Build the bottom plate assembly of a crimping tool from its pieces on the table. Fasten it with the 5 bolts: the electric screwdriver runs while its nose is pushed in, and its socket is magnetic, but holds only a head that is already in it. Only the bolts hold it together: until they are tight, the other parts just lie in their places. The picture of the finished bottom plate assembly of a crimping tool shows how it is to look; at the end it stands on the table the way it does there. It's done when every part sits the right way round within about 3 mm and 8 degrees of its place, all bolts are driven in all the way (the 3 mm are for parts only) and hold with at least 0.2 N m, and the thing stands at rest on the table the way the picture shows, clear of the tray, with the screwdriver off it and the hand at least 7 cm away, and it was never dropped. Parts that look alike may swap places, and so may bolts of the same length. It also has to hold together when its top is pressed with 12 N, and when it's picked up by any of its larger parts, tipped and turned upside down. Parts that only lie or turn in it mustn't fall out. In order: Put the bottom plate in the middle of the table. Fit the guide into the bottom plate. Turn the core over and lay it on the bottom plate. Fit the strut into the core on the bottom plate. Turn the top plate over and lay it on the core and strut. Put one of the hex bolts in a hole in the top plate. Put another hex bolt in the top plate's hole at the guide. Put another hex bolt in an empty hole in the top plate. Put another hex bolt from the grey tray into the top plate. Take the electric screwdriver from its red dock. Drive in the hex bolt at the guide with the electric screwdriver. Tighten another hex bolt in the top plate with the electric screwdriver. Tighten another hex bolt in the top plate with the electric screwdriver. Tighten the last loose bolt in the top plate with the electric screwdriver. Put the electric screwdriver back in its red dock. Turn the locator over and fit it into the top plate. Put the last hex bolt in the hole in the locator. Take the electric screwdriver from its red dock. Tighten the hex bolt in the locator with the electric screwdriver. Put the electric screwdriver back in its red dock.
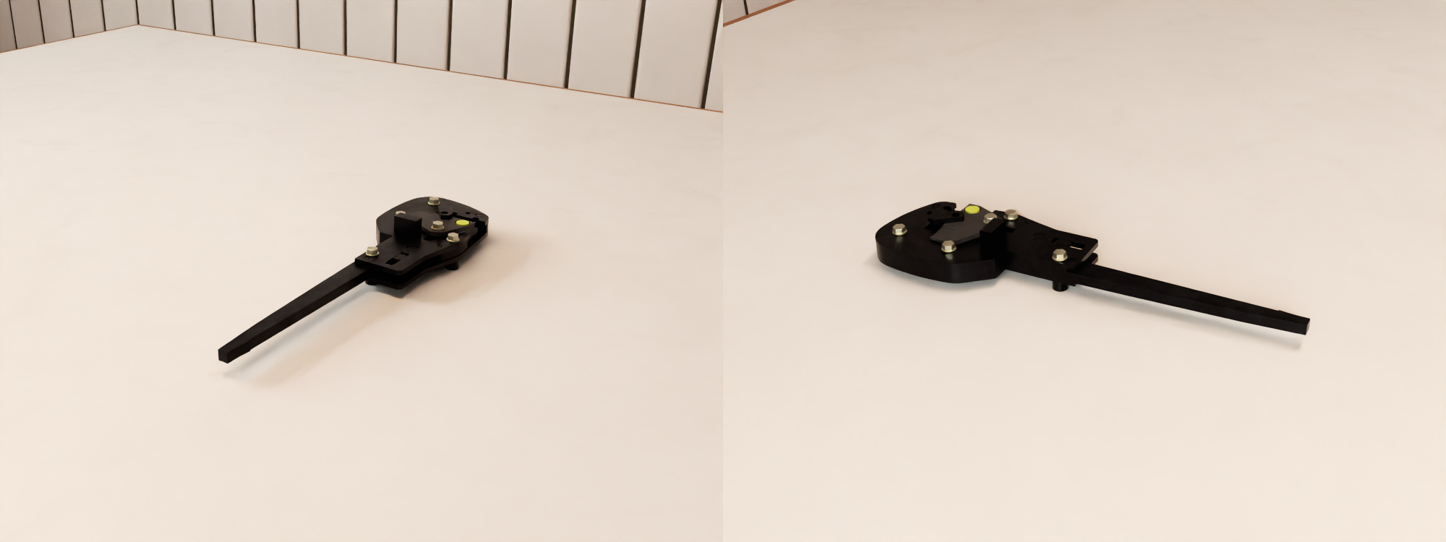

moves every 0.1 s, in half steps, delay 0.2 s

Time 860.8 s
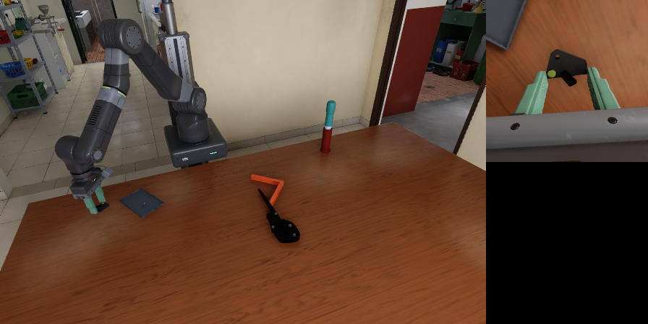C533 R372666440501600501496501400047e408539489

R597494483499464498500
R598494481499466498500
R598496481500466500500
R601496482500466500500
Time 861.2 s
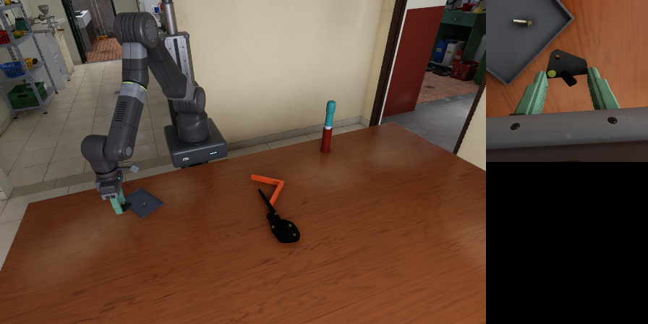C533 R391664437500600502520502402047e421536489

R601498484499466498500
R599498484499466498500
R599500482499464498500
R598500481500464500500
